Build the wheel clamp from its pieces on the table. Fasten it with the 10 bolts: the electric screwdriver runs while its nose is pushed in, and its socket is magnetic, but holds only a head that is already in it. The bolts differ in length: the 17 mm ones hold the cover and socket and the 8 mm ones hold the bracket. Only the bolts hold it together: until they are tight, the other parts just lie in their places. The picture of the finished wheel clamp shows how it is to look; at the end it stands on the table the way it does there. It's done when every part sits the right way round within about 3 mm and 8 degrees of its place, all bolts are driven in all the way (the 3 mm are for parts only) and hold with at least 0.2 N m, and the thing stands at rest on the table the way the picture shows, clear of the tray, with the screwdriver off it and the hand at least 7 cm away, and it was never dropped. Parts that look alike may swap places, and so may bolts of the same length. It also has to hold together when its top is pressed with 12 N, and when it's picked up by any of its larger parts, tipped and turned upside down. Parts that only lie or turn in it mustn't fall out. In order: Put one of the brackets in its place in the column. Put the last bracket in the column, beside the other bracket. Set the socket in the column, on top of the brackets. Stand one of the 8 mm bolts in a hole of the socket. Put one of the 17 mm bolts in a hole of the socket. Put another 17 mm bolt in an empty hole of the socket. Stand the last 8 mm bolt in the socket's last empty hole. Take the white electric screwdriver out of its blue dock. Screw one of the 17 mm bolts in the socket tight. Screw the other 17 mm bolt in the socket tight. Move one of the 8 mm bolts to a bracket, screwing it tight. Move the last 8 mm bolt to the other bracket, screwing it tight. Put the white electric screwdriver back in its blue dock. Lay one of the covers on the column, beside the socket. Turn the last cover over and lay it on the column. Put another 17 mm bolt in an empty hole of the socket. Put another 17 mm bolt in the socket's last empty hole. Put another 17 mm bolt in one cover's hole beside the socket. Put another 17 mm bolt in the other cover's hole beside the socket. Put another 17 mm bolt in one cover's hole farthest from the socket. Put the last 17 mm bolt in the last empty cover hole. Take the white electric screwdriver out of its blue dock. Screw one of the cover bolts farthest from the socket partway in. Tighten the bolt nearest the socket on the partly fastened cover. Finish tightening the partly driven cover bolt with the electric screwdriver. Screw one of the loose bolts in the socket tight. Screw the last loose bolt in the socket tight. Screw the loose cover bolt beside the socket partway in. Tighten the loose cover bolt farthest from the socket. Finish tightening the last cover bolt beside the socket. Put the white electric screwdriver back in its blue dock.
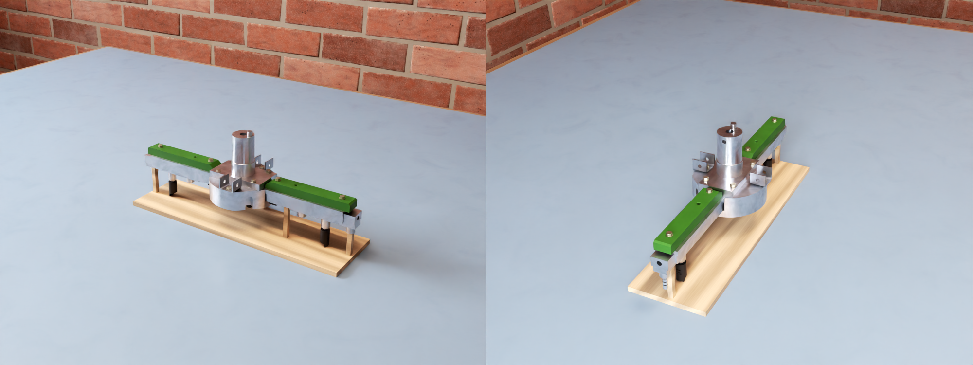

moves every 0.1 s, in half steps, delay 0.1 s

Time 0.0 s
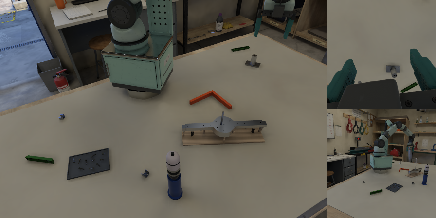C543 R602598455500600500405500532094e528507465

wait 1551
R498500499500500500460
R497502491504500498460
R493502481509500497460
R487504469515502496460
R480506455520504492460
R474506439527504489500
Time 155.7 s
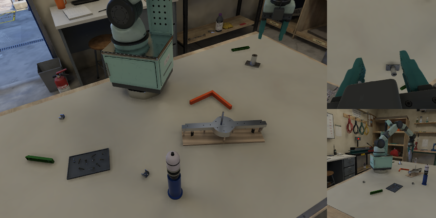C543 R600599451502600506405500533054e526507460

R467506427532504488500
R463506419533504486500
R461506418531504487500
R454506414528504490500
R455506417523504491500
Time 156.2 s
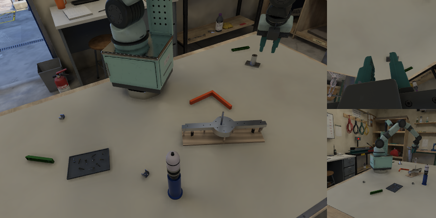C543 R591601431513594533407501536028e517507438

R452506417516506494500
R446510416511506495500
R442508418507504497500
R439508418503504499500
R436508423500506500500
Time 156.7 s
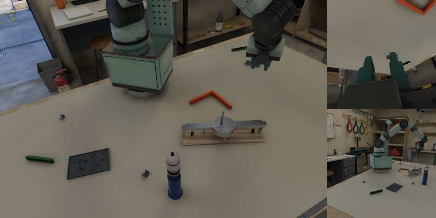C543 R578603408520587545409500540028e508511422

R432510425499506502500
R426510427499504502500
R426510427500504500500
R426510431500506500500
R425508435500506500500
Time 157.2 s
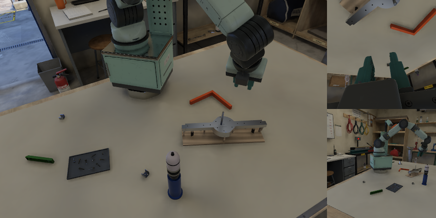C543 R559605387522587544410500545028e498513413

R423506439500506500500
R421504442500504500500
R414502442500506500500
R413502444500506500500
R409502449499506502500
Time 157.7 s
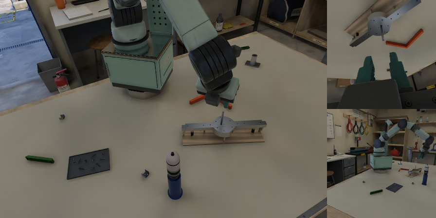C543 R537607370525587543413500550028e488515406

R407502455499504502500
R405502458499504502500
R406504461496506502500
R409504463492506504500
R406506464491506506500
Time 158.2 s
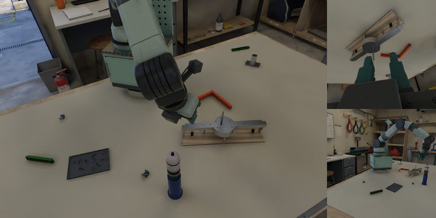C543 R512607358526588540416500554028e476516402

R401512468490506508500
R401520472489504509500
R414526478490504508500
R423534482491504506500
R441544487494504506500
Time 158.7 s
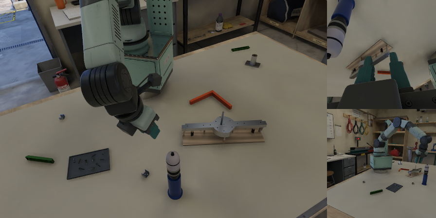C543 R487611349522593531418500558028e466516401

R460554492
R478562497499500502500
R490568501
R499574502
R499578502
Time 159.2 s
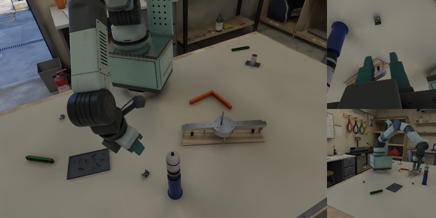C543 R477627347520594528419500559028e462523396

R500576500497500501500
R500574500
R503568502
R505562503
R506552502
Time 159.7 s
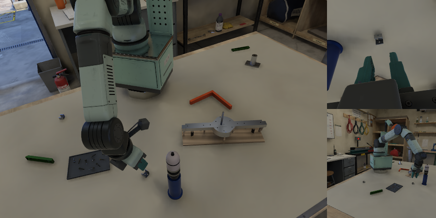C543 R477647347520594527419500559028e462535390

R504542501
R503526502
R502516501
R500508500
hold
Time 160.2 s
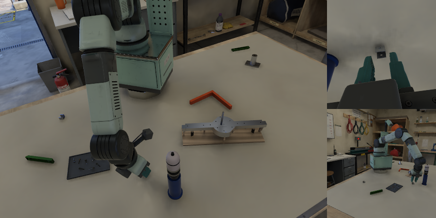C543 R478657348520594527419500559028e463542388

hold
hold
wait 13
R502504501500502500500
R502510501
R503520502502502501500
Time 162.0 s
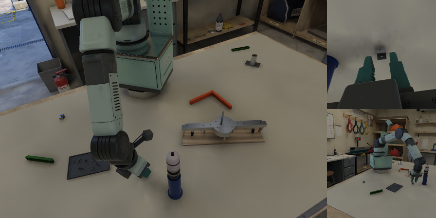C543 R478658348520594527420500560028e463543388

R503524502
R502524504
R502516501
R502512501
hold
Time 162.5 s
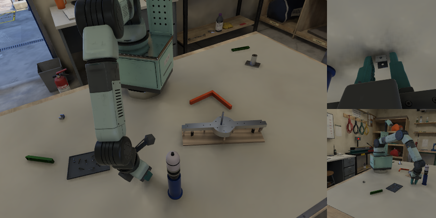C543 R478663348520594527420499560028e463547386

R500502500
R500500500500500500495
hold
hold
R500500500500500500495
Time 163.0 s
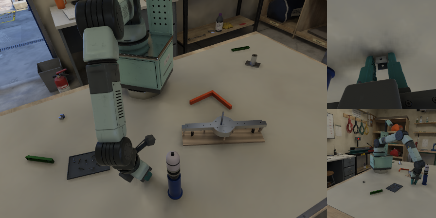C543 R478664349520594527420499560023e463547386

hold
R500500500500500500495
hold
R500500500500500500495
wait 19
R498494499
R499488497
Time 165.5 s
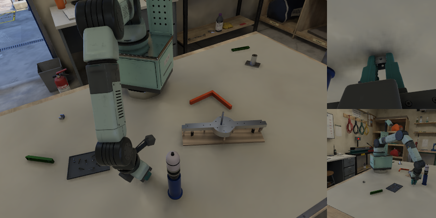C543 R478664349520594527420499560017e463547386

R499476497
R500464500
R500448500
R501434498501502498500
R509426501502504497500
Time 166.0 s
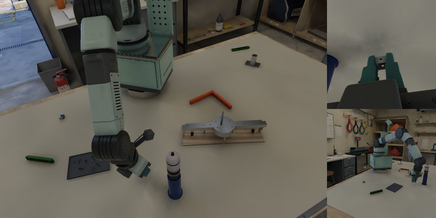C543 R478656348520594527420499560017e463541388

R518422505505506496500
R531422511509510494500
R543422515510514492500
R559432520509520489500
R570448525511524488500
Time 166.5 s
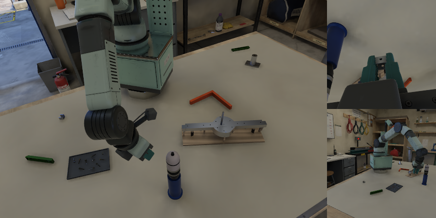C543 R485634350526592530426500567017e464527394

R582460529509528489500
R589470533507530493500
R593482538503534495500
R596490540501534498500
R596496540500534500500
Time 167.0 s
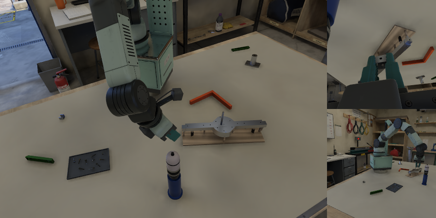C543 R507625359541587527446500584017e469517401

R593502541500534500500
R586508541499532502500
R580514542498532506500
R579522544498532511500
R576528541496528514500
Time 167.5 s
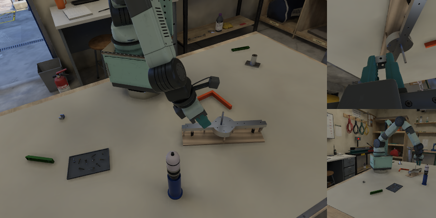C543 R532626371546588512475499597017e480510408

R566532535497524515500
R553538528497520515500
R535540519498514513500
R521542512499508509500
R511540505499504504500
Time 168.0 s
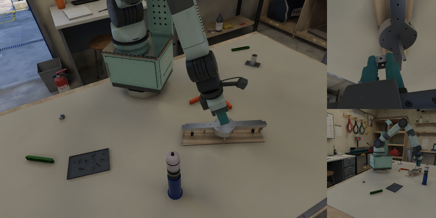C543 R548635380535594501496500600017e499512414

R504538501
R500532500
R500526500
R500518500
R500512500
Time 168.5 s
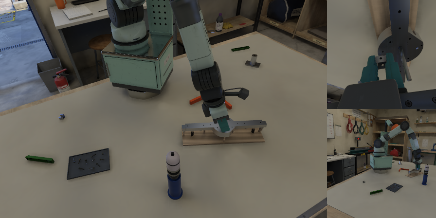C543 R549645380533594500498500600017e502519411

hold
hold
hold
hold
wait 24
R500502500501502498500
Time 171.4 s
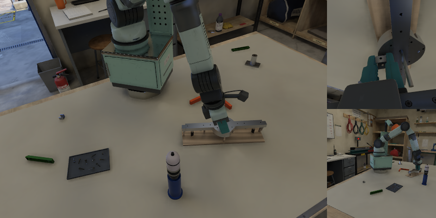C543 R549646380534594500498500600017e502520410

R498504499502504497500
R500504500
R502504501
R500504500
hold
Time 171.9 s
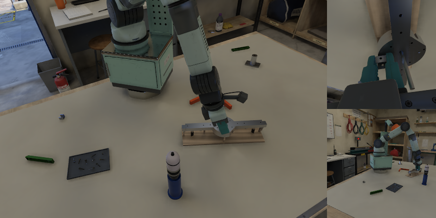C543 R549647380535594501500499600017e501521408

R500502500
hold
R500502500
hold
R500502500
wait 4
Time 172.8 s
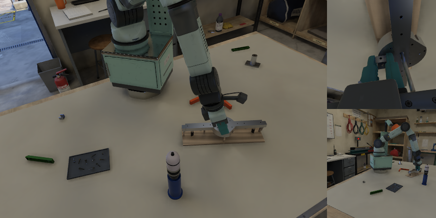C543 R549648380535594501500499600017e501522408

hold
hold
hold
hold
hold
hold
hold
hold
hold
hold
hold
hold
hold
hold
hold
hold
hold
hold
hold
hold
hold
hold
hold
hold
R500502500500500500514
R500502500500500500505
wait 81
R500496500
R497490501
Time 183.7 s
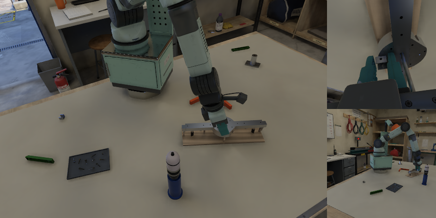C543 R549648380535594501500499600022e501522407

R497478501
R496466499
R494454498
R489444495501500503509
R479446488500500507500
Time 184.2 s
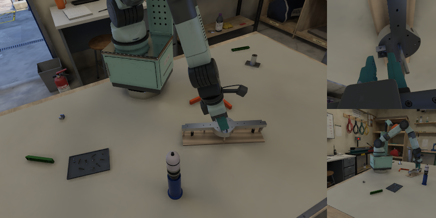C543 R548639380535594501500499600022e500516411

R463458480501500510500
R445474470500500514500
R431488463501500517500
R420498458501498520500
R408506458500498524500
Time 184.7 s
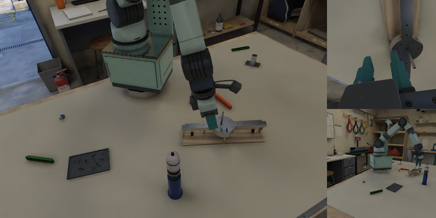C543 R534631372523597501500499600031e501509418

R406510461499500523500
R404510464500500522500
R400512469501500517500
R400510474500498514500
R398512480499498512500
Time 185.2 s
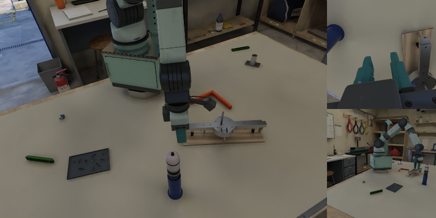C543 R507634362504600501499499600031e500512415

R399514485
R399512490501500503500
R400508495
R398508497499500502500
R397508499
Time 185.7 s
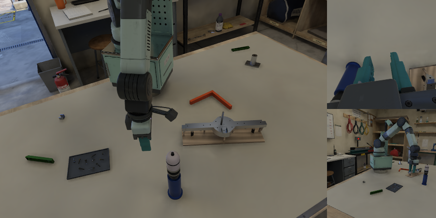C543 R479637359500600501498499600031e488513408

R400510505
R400512512500498500500
R400512520
R402510524
R407510527
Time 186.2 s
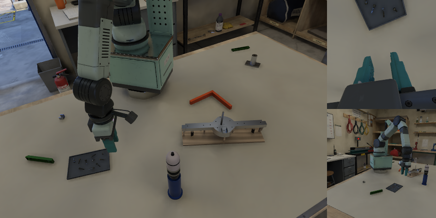C543 R452640362500600501497499600031e470513404

R404512532
R405514537
R404512542500498500500
R409510545
R412508549
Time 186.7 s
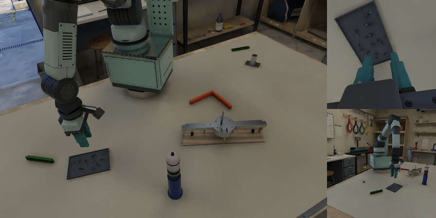C543 R426643371500600501496499600031e451513404

R416508554
R422508559
R427510562499500497500
R427510566501500496500
R432512570500498493500
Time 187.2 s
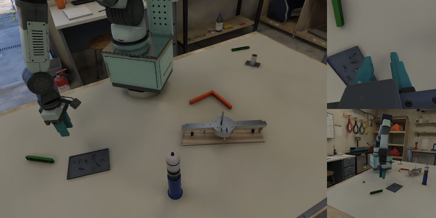C543 R404645387501600500496500600031e431513410

R437512573499498487500
R441512574501500481500
R440514578502500479500
R447518575501500477500
R453520574500500476500
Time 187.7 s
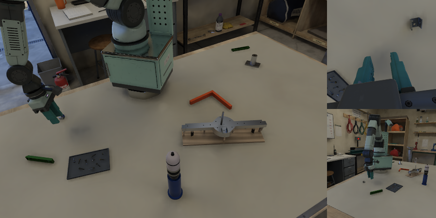C543 R386649407516599501495500600031e408516424

R462520568500500478500
R473522554501498484500
R483524539501498488500
R491524528501500491500
R497520515
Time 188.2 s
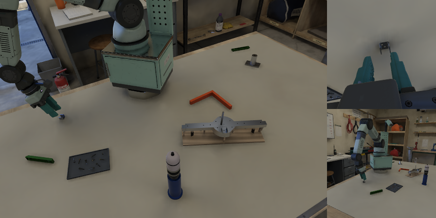C543 R378655422532595502494500600031e393525435

R499514504
R502508501
hold
R500500500
hold
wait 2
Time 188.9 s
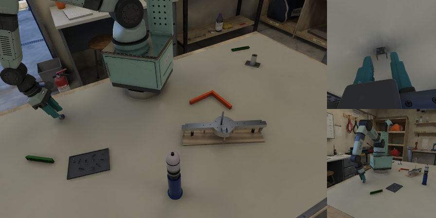C543 R378658423533594502494500600031e390528436

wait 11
R503504499
R503508499
R504516501
R507522500
R506522502
R504518501
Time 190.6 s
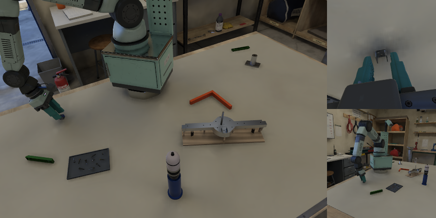C543 R379661423533594502494500600031e390531435

R502512501
R500508500
hold
hold
R500500500500500500495
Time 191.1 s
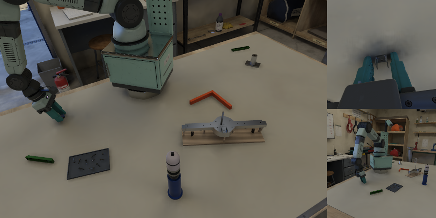C543 R380664423533594502494500600031e388533435

hold
hold
R500500500500500500495
hold
R500500500500500500495
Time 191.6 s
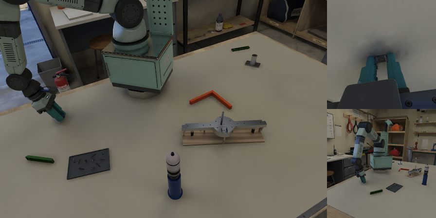C543 R380664423533594502494500600021e388533435

hold
hold
hold
R500500500500500500495
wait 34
R500498500
R500494500
R501486498
R506476494499498502500
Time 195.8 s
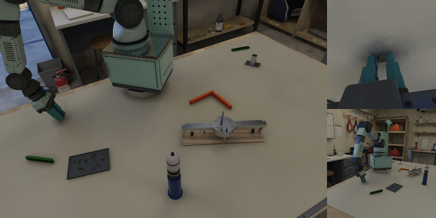C543 R380663423533594502494500600019e389533435

R510464485499496504500
R515452474500492507500
R521440466501490510500
R527434456498488513500
R535432444496484517500
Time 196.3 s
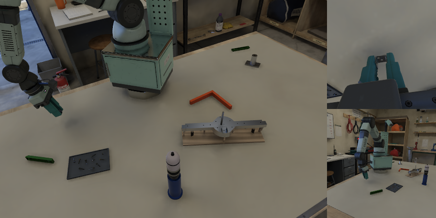C543 R384650417526596503488500599019e397522432

R540436440497484519500
R543438440497482519500
R547442440498480518500
R552446441496482517500
R557454440496482514500
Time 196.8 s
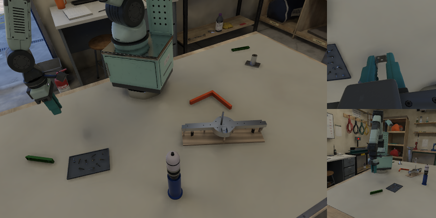C543 R396633400508600503471500596019e419505426

R565462440497480512500
R569474440497478508500
R577484439497476505500
R581494444498478503500
R587498445499476502500
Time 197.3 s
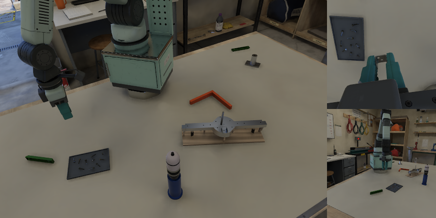C543 R415625384500600500453500588019e439499423

R592500453500476500500
R593500459501478498500
R594500464500478500500
R597498466498476499500
R595498470498476499500
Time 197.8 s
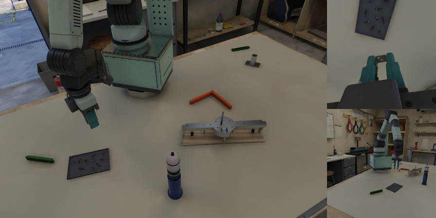C543 R441625373499600500434500575019e453499418

R595500473500478500500
R599502482500478500500
R600502490501478498500
R600502495501478498500
R601502500500478500500
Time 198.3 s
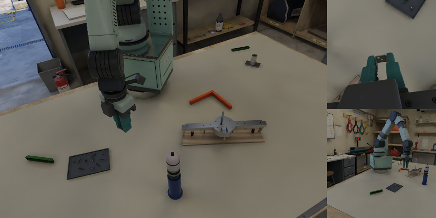C543 R468625368500600500420500560019e466500416

R602500506498476499500
R601500510498478499500
R599500514500478500500
R597502517503478499500
R598502522504480498500
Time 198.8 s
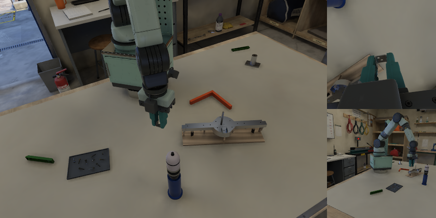C543 R496626371500600499409500541019e480501417

R604502529507478497500
R599500532509478497500
R596502540515478496500
R593498545518478495500
R590494546521480495500
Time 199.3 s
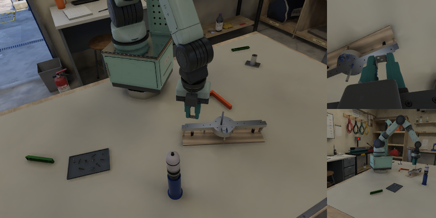C543 R523626380502600509402500521019e491505418

R585492550522480496500
R580494553521480497500
R570502550518482498500
R555514540516486498500
R544530532513490499500
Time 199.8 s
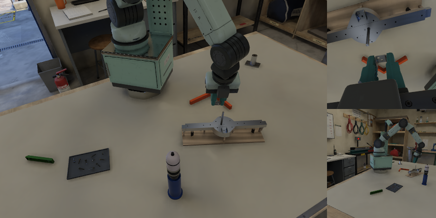C543 R544625394500596528400500503019e500511416

R527544521508494498500
R513554509
R504558501
R500556500
R497544501
